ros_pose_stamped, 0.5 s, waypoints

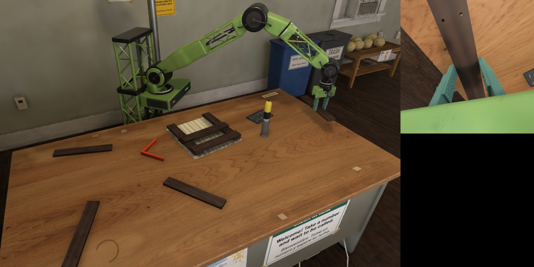R 1045 37 100, 0 0 -100, -83 -56 0, 47. Base. Camera 918 -1498 876, -30 77 -56, 93 36 -1
pose: {position: {x: 1.0454, y: 0.0369, z: 0.1004}, orientation: {x: 0.883, y: -0.469, z: 0.003, w: 0.001}}
gripper: {position: 0.0470}
base: {forward: 0.0000, left: 0.0000, turn_left: 0.000}

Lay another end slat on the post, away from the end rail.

pose: {position: {x: 1.0454, y: 0.0370, z: 0.1006}, orientation: {x: 0.883, y: -0.468, z: 0.003, w: 0.000}}
gripper: {position: 0.0371}
base: {forward: 0.0056, left: 0.0053, turn_left: -0.029}
